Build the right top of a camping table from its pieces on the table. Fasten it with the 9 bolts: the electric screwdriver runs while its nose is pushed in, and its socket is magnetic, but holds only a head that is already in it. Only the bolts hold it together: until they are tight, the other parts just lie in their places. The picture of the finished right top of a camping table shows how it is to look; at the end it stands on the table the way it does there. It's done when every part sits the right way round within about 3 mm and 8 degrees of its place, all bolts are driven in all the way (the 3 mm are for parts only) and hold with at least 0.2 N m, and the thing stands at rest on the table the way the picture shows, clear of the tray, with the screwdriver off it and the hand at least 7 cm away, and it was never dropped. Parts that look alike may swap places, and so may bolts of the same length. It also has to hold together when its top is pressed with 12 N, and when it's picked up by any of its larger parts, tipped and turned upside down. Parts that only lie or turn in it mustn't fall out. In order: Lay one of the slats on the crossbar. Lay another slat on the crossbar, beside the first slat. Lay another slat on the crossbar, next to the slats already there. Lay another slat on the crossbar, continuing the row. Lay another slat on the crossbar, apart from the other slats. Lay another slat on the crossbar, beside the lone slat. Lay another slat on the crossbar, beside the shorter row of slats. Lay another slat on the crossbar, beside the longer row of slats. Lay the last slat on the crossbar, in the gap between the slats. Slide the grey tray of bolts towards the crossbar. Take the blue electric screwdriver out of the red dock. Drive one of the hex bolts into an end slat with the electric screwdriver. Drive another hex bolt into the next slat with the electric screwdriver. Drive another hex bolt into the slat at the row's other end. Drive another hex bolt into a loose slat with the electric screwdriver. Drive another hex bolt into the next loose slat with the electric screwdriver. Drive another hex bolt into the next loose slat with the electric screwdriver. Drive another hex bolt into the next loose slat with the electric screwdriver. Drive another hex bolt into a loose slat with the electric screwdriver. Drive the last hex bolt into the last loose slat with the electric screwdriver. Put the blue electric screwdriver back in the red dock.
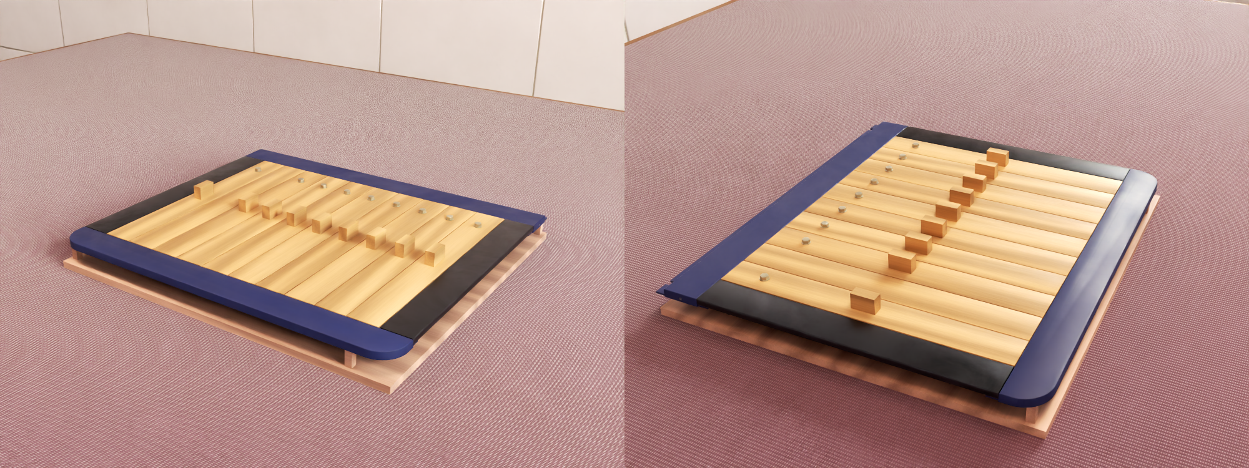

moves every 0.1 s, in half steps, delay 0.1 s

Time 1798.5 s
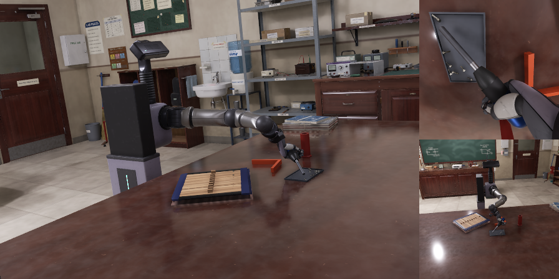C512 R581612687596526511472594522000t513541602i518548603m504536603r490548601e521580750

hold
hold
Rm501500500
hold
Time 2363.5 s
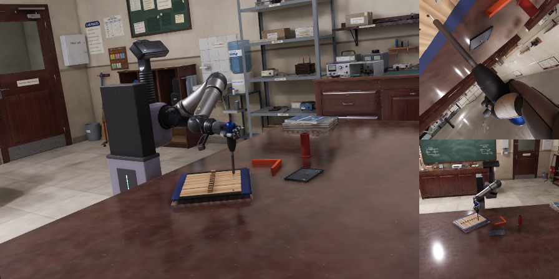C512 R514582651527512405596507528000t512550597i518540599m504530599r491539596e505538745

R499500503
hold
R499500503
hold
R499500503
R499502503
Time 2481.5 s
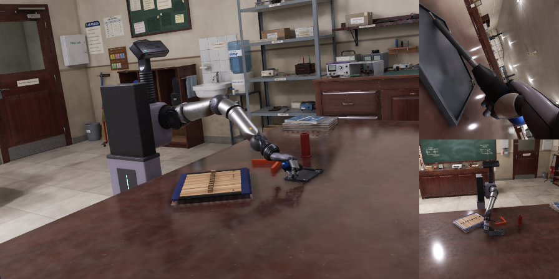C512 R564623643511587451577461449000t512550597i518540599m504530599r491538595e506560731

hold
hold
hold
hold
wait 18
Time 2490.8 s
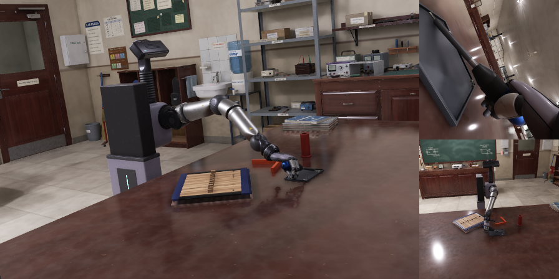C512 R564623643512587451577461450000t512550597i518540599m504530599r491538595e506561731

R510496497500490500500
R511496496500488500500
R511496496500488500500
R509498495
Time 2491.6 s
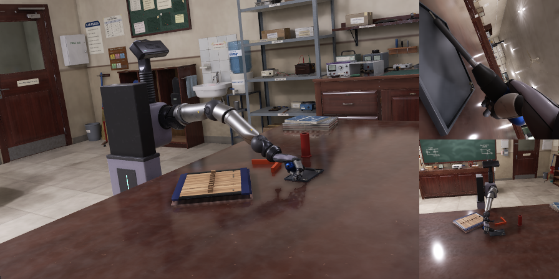C512 R567623640517586452581461457000t512550597i518540599m504530599r491538595e500565724

hold
R501494509
R501496509
R502496511
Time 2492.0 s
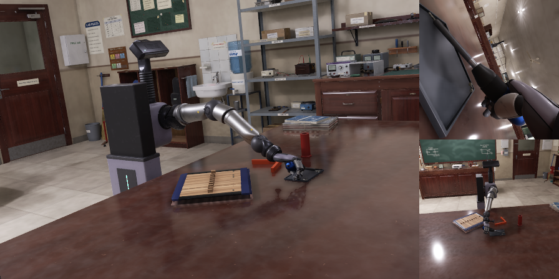C512 R567623641517586452581460457000t512550597i518540599m504530599r491538595e500565724

hold
R499496505
hold
hold
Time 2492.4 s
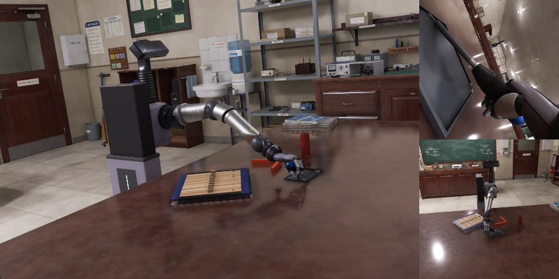C512 R567623641517586452581460457000t512550597i518540599m504530599r491538595e500564724

hold
hold
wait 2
R496494505
R493492504
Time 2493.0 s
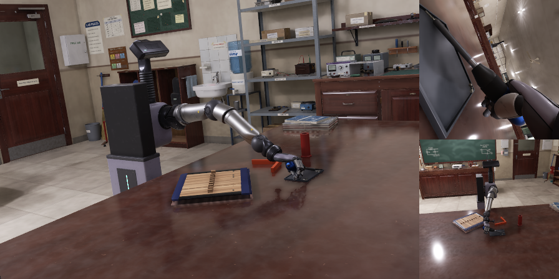C512 R568623641517586452581460457000t512550597i518540599m504530599r491538595e500565724

R492486502
R492480498
R489476493
R486476487
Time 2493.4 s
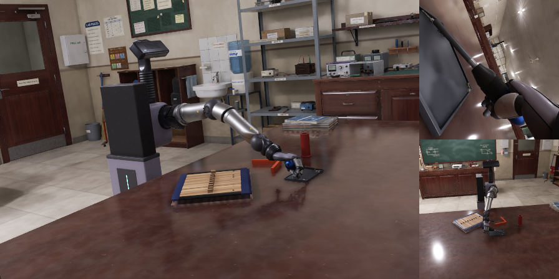C512 R567621640517586452581460457000t512550597i518540599m504530599r491538595e499564724

R485482490
hold
hold
hold
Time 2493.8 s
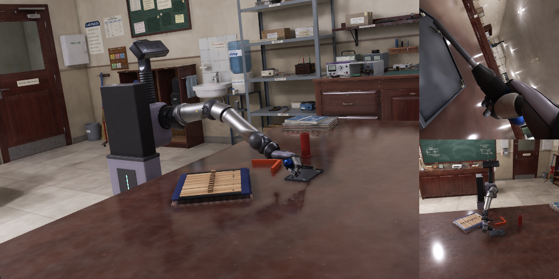C512 R565619638517586452581461457000t512550597i518540599m504530599r491538595e498563723

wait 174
R500494507500502500500
R502498515502506499500
R504504523503510501500e516490516
R506508527503514501500
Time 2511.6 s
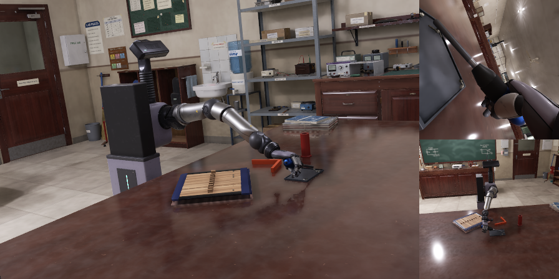C512 R566619638516586452580461455000t512550597i518540599m504530599r491538595e499563724

R505512525503514501500e534498531
R502512520e527502523
R499512514
R496510509500502500500
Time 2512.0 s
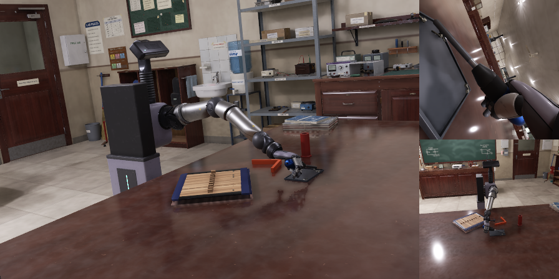C512 R567621641512587452578462450000t512550597i518540599m504530599r491538595e503562727

R498508508
R496504509
R494500510
R493496511
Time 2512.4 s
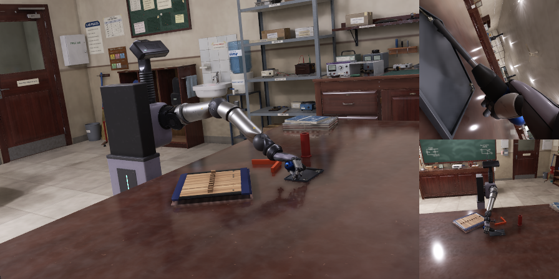C512 R567623642512587452577462449000t512550597i518540599m504530599r491538595e505564729

R491496512
R488496511
R489496513
R488496511
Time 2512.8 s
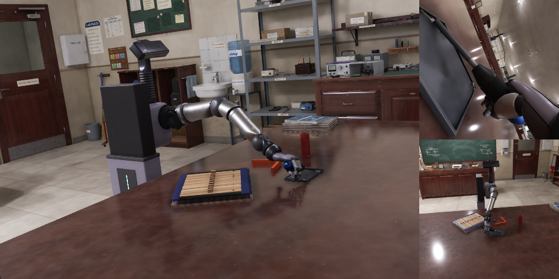C512 R566623643512587452577462449000t512550597i518540599m504530599r491538595e506562730

R491496512
R490494510
R490494510
R491494512
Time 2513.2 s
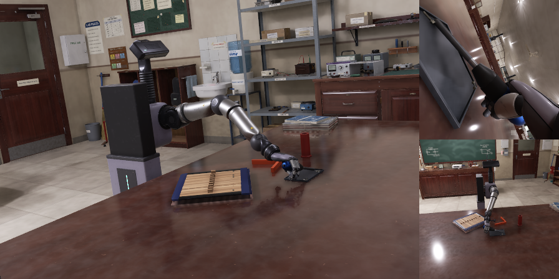C512 R564624644512587452577462449000t512550597i518540599m504530599r491538595e507561732

R491496512
R491496512
R492494509
R494490506
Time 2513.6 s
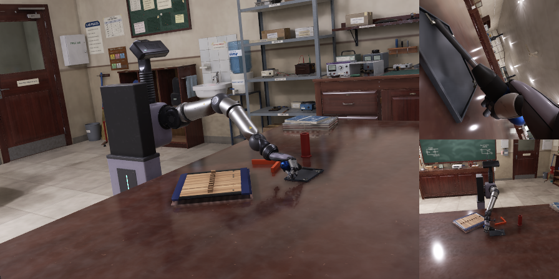C512 R563623645512587452577462449000t512550597i518540599m504530599r491538595e508559733

R495486503
R493482504500504500500
R491480508500506500500
R482480513500512500500
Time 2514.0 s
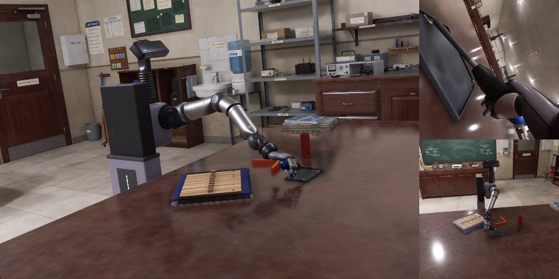C512 R562622645512587452577462449000t512550597i518540599m504530599r491538595e508558734

R475482517502516499500
R470486520502520499500
R469488523503520501500
R468492525505522504500
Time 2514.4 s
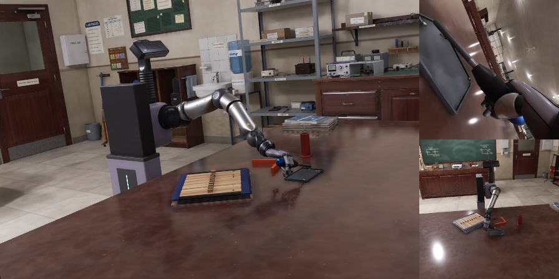C512 R559620647508587452573462443000t512550597i518540599m504530599r491538595e510554738

R467494526507524505500
R468496528508526507500
R468498528511524507500
R469498527508522507500
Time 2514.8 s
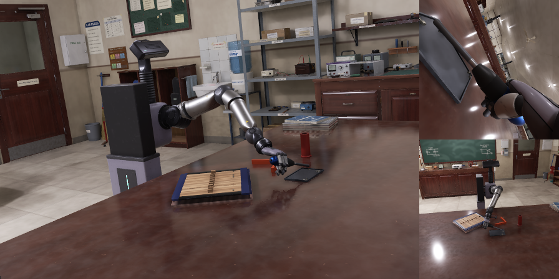C512 R554619650500589454566465433000t512550597i518540599m504530599r491538595e512551744

R474498522507518505500
R481498515505514504500
hold
hold
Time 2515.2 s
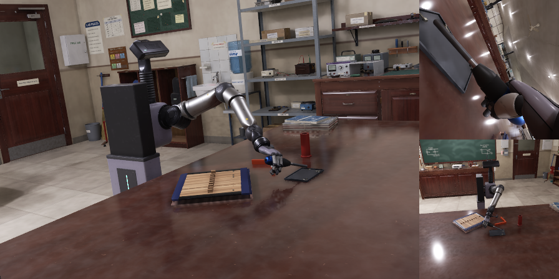C512 R550620654492590458559470425000t512550597i518540599m504530599r491538595e514549747

hold
hold
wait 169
R502496503502498499500
R509496499505492501500
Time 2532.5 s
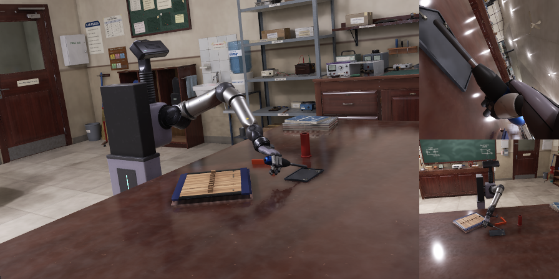C512 R549620654491590458558471424000t512550597i518540599m504530599r491538595e514549748

R518498494507484505500
R526498489510474506500
R531500486508468507500
R533500485506468503500
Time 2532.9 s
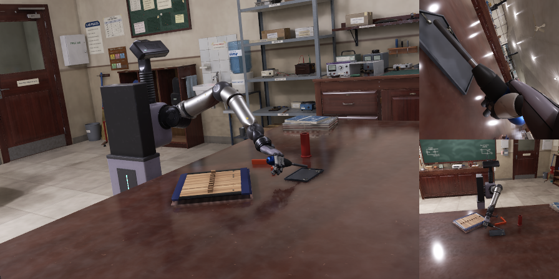C512 R553620653492592461566476429000t512550597i518540599m504530599r491538595e507547739

R528502488504472502500
R519508493
R510510501500490500500
R505512504
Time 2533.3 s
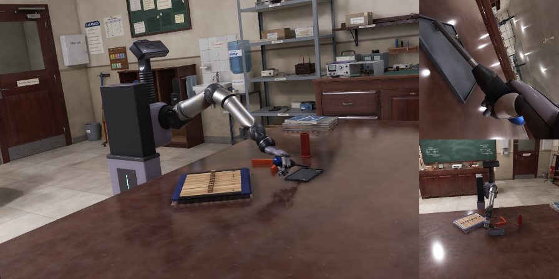C512 R557621651495593462575478438000t512550597i518540599m504530599r491538595e501548732

R503510505
R502504503
R503498501
R504494500
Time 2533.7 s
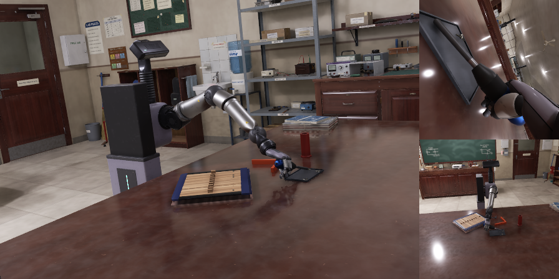C512 R557623651496592462576478439000t512550597i518540599m504530599r491538595e502550731

R506494499
R503494498
R502492499
R499490503
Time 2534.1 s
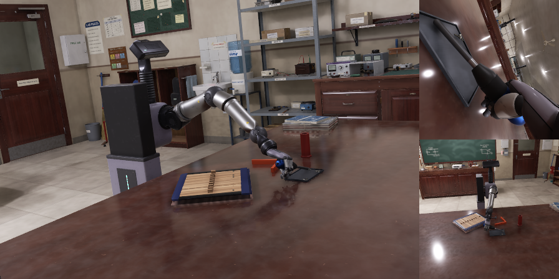C512 R558623650496592462576478439000t512550597i518540599m504530599r491538595e502551730

R498484504
R494478501
R493474492502498499500
R493480481502494499500
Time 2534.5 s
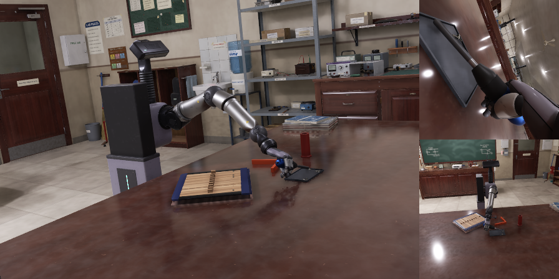C512 R558622650496592462576478439000t512550597i518540599m504530599r491538595e501550730

R498488469502492499500
R501496465502490496500
R500498468501490497500
R500500479
